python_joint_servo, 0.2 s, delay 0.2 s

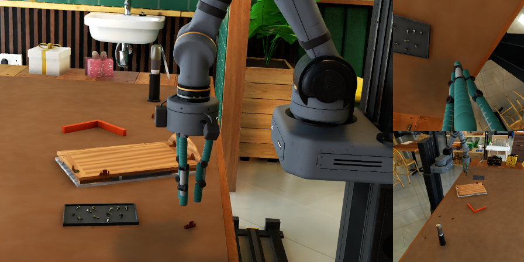R joints -77 79 21 140 -6 22 16, 337 144 61, 0 0 -100, -39 -92 1, 24. Torso joints 692. Base. Camera 340 1294 528, -1 -96 -28, -100 -1 6
arm.servo_j([-1.347, 1.379, 0.364, 2.450, -0.109, 0.382, 0.283])
arm.gripper.move(0.024)
torso.move(0.692)
base.move(0.000, 0.000, 0.000)

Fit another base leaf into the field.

arm.servo_j([-1.410, 1.381, 0.423, 2.452, -0.094, 0.313, 0.372])
torso.move(0.687)
